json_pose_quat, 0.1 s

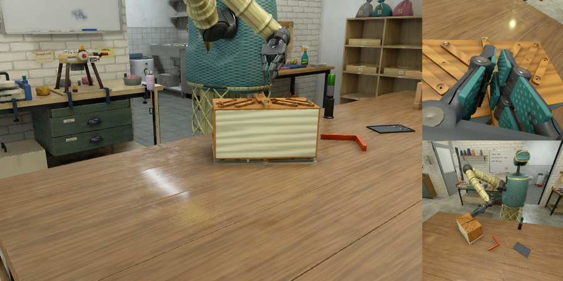R 673 -414 251, 56 -69 -46, -79 -61 -5, 6. Base. Camera 1552 -1231 387, -79 54 -29, 56 83 -1
{"arm": {"position": [0.673, -0.414, 0.251], "rotation": [0.210, 0.759, -0.391, 0.477], "gripper": 0.006}, "base": [0.000, 0.000, 0.000]}

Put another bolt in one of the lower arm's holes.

{"arm": {"position": [0.664, -0.462, 0.253], "rotation": [0.242, 0.724, -0.396, 0.510], "gripper": 0.005}}
